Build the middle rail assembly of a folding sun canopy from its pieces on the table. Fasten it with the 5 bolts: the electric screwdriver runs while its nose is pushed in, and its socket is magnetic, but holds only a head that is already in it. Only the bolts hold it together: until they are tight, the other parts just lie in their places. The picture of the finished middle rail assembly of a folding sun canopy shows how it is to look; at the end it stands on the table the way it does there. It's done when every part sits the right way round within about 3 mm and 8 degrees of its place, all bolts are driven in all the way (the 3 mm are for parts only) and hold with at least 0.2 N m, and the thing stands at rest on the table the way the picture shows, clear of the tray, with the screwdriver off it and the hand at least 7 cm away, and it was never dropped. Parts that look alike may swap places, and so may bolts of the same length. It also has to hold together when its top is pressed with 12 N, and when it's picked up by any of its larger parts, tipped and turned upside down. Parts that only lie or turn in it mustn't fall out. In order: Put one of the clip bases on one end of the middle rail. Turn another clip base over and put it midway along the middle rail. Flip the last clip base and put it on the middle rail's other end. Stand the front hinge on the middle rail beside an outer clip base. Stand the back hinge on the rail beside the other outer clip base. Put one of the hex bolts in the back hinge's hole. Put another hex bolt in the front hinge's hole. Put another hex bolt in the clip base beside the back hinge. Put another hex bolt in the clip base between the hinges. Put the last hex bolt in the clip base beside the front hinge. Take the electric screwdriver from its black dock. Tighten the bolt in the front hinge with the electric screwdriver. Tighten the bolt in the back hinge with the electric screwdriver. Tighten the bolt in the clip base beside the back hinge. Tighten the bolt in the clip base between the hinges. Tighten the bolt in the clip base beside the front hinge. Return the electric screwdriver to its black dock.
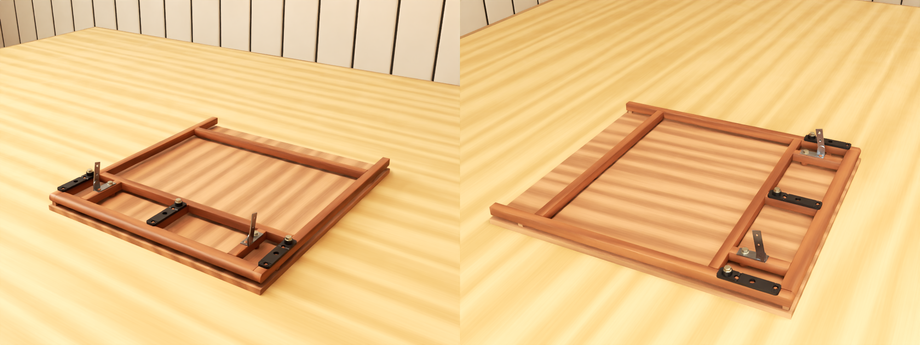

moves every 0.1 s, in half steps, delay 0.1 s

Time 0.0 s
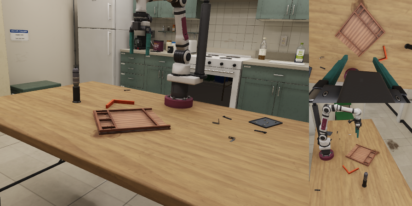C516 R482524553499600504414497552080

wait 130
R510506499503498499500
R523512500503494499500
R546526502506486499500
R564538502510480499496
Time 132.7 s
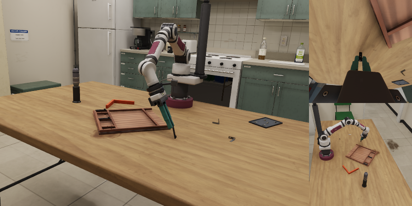C516 R521591494543589487532499595011

R496510502515500537500
R496510502513500536500
R494512501512500533500
R492514502510500530500
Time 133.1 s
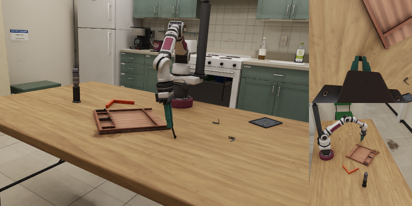C516 R520591494518598496532498595011

R490518505508500521500
R489524507504500512500
R489530507
R489534507
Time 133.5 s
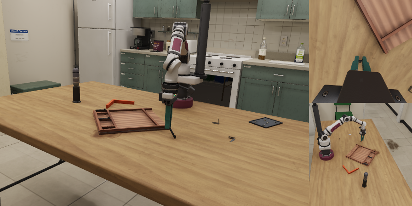C516 R518592495502600501532498595011

R490534505
R491528504
R496524502
R497518501
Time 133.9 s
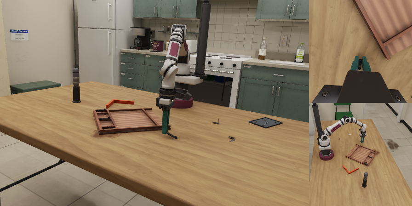C516 R516598496503600502533498595011

R499512502
hold
R500502500502500501514
R500502500502500501513
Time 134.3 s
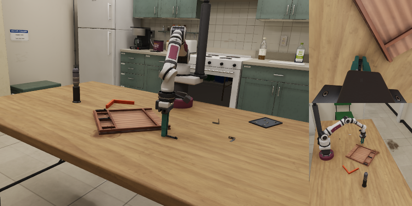C516 R515600496503600501533498594011

hold
hold
hold
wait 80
R501498498499500502500
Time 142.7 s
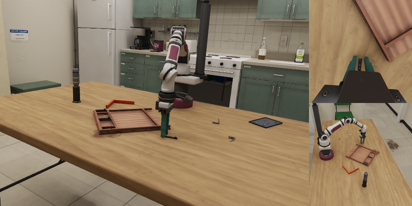C516 R515601496502600502533497594024

R504498498501498506504
R507498497503498514500
R509498496506500520500
R515498495509502527500
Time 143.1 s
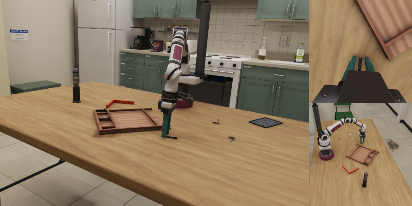C516 R516600496495600504532498595028

R516500493512500531500
R513502494511500528500
R511504497508500521500
R508504498505500515503
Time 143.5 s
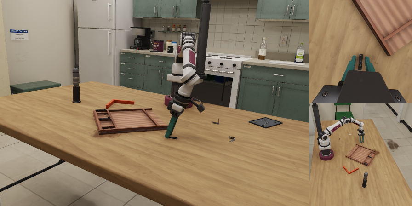C516 R520600494475596511533497594028

R504504498502500508500
hold
R500502500499500502497
R500502500500500500500
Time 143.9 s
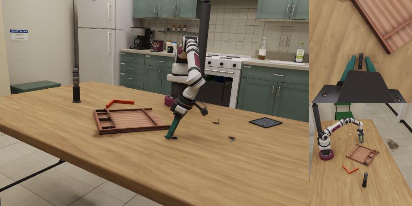C516 R521601494470595513533498594031

R501502498500500500497
hold
R501502498500500500497
hold
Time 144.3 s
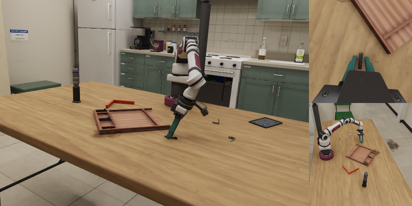C516 R521601494470594513534497594023

R500502500498500499497
hold
R498502499500500500497
hold
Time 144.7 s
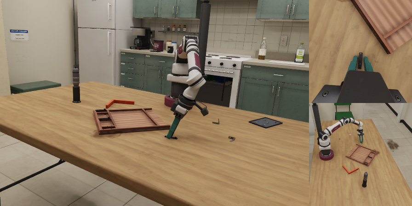C516 R521601494470595513534497594018

R498502499500500500497
hold
R498502499500500500497
hold
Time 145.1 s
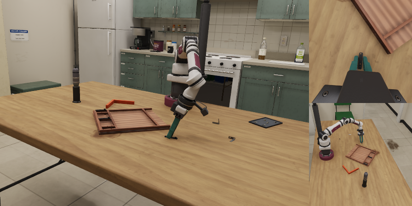C516 R521601494470594514534497594012

R500502500499500502497
hold
R500502500
R500502500500500500496
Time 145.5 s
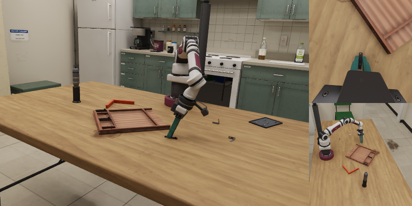C516 R521601494469594513534498594011

R500502500498500499508
hold
hold
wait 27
R500502500501500498490
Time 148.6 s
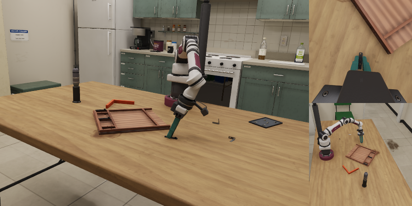C516 R521601494470594513534498594011

hold
R498498499
R494492499500498500500
R482480498500494500500
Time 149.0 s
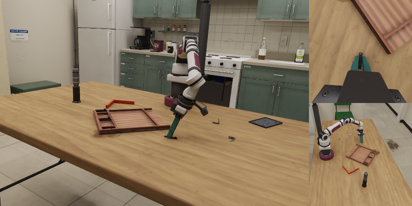C516 R521600494470595513533497594011

R463466499502488501500
R443456498502482501500
R426454499503478499500
R417456501503476499500
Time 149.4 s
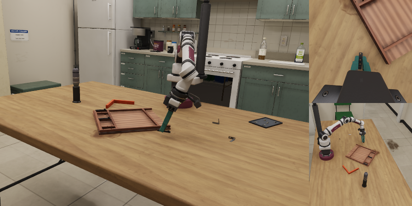C516 R511593493469595510523497597011

R414460503502474501500
R410466501500474500500
R406474501500472500500
R406486501499472502500
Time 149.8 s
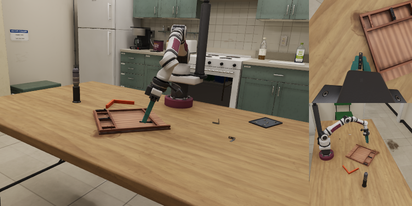C516 R492585494469595505504495600011

R405496503499472502500
R406506504499472502500
R411518504497472501500
R415528504497474501500
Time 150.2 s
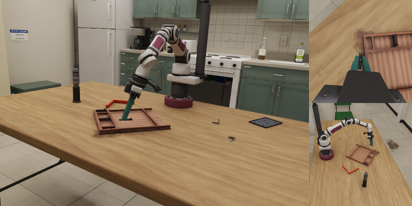C516 R471585495469595499482496598011

R426536506496478502500
R444534503496482502500
R468528502
R487518499499496502500
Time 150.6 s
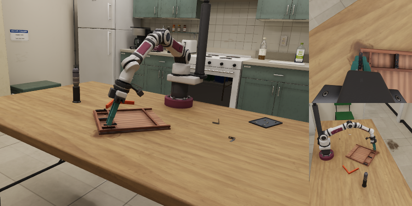C516 R457592496469595492468497595011

R496508500
R500502500
hold
hold
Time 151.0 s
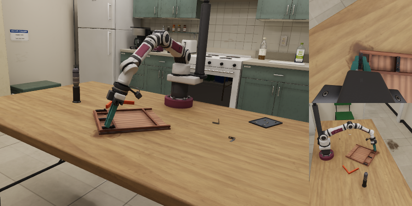C516 R456593496469595492467497594011

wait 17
R500502500
R500504500
R500506500
R502506501
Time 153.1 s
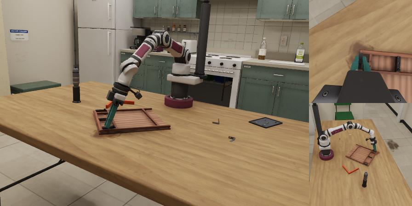C516 R456594496469595492467497594011

R502506501
R500506500
R500506500
R500506500
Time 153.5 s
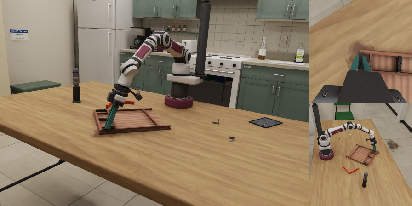C516 R456595496469595492467497594011

R500506500
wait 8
R500504500500500500515
R500504500500500500511
hold
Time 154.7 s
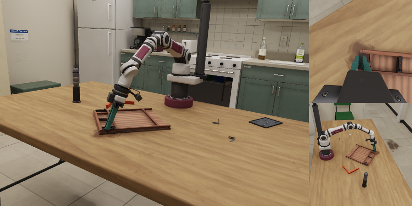C516 R456596496469595492467497594011

hold
hold
R500494500
R502486501
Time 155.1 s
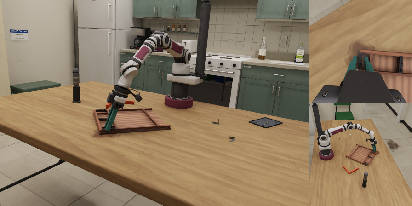C516 R456596496469595492467497594022

R503478502
R506470501
R504476500
R502490501
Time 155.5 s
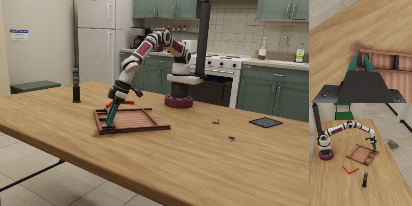C516 R457591496468595492467497594022

hold
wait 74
R502498501
R507490500499500497500
R519482500499504494503
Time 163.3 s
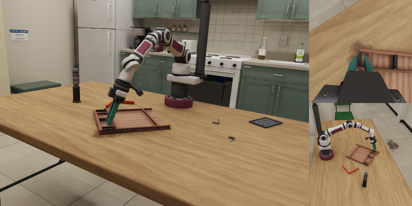C516 R457590496469595492467497594022

R544474501499508490500
R569470502498512485505
R591474504496516479500
R603480504496518476503
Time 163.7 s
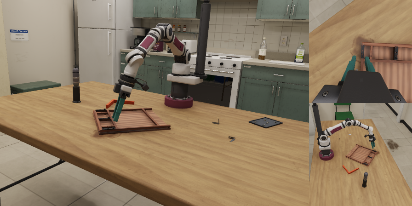C516 R466585496475596492472501596028

R608484503497518475500
R610490504498518473503
R608496503498518473500
R608502500498518473503
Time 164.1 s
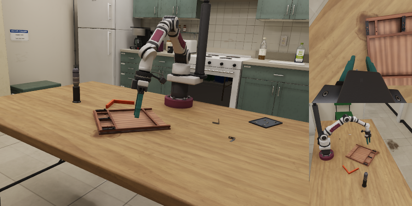C516 R488582497490599491486508599034

R609504499498518473500
R611504498500518474503
R612504501499518476500
R613502503499518476503
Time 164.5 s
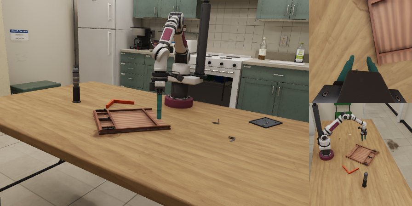C516 R511583497507599489501511599040

R612498505499518476500
R612494505499518476503
R612494505500518474500
R611498507501518475503
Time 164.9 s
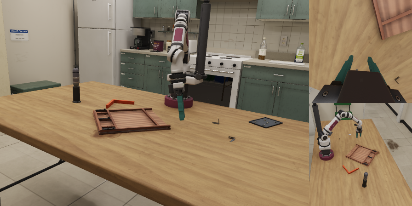C516 R535582498521597486516511598046

R612504505501518475500
R611508502500518477503
R610514500500520477500
R606522499500520477503
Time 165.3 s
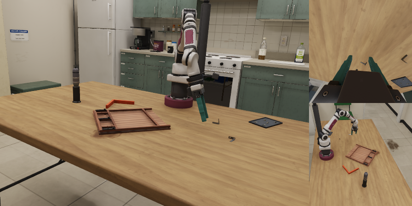C516 R559583499534592482531506595052

R597528499498518480500
R583530499500516484500
R561524500500512488500
R539516498500508493500
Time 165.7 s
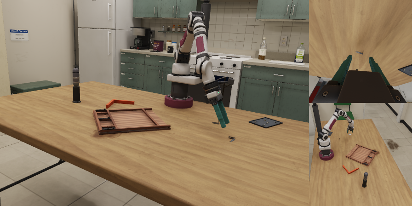C516 R580589499544587477544501590055

R517508499
R506502499499500497504
hold
R500500500
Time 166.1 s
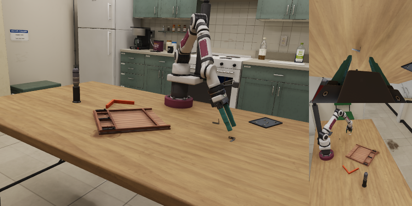C516 R585591499546586476547500588055

hold
R500500500500500500497
hold
hold
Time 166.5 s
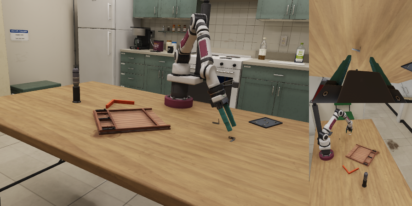C516 R585591499546585476547500588059

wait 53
R500500500500500500493
R500504500
R500510500500502500475
R501522498
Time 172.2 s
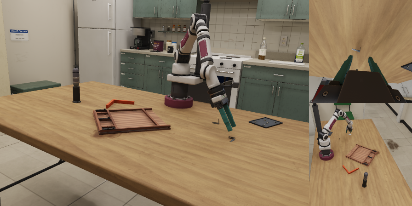C516 R585592499546585476548500588043

R500530496499502502482
R500532496499504502500
R499532497
R499522497500502500500
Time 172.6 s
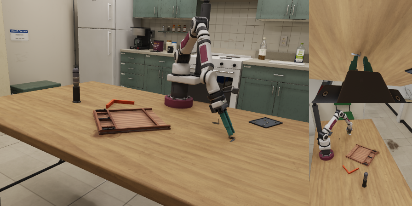C516 R585598499545586475549500587018

R498512499500502500489
R500506500
R500502500500500500495
hold
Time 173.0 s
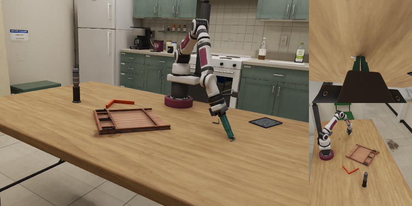C516 R585601498545586474550500587001

R500500500
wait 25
R499496502500498500500
R495488504500496500500
R484476514500486500500
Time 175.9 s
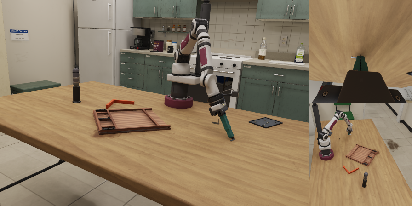C516 R585600499545586475549500587001

R471466524499472502500
R455458536497456501500
R440454548498444499500
R433456555498440499500
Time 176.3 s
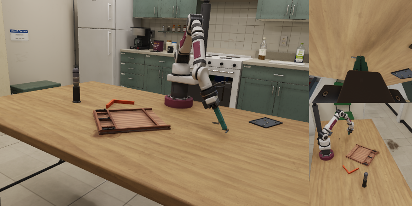C516 R577592504550585485527502596001

R429462558499438502500
R426470560499438502500
R423480561501438503500
R422490562501438503500
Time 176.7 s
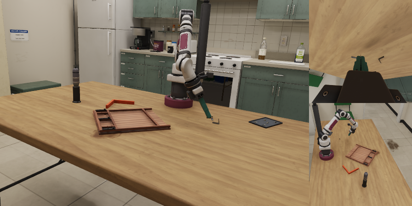C516 R560585516552585506483504598001

R420500566502438504500
R422512567502438504500
R422522562502440504500
R422534558504440505500
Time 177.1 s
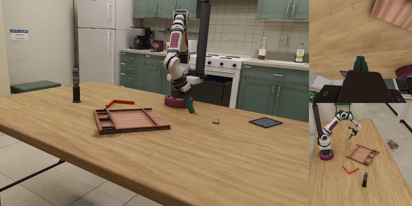C516 R543585529543586527442504581001

R420542554504442505500
R429546548505448503500
R442546542505454503500
R459538529504466505500
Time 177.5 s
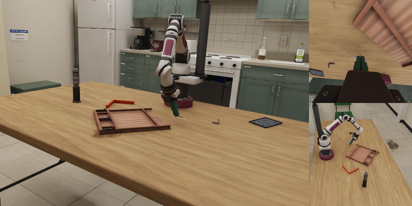C516 R528594538528586543415501553001

R476526516502482504500
R490514508502492501500
R496506502
hold
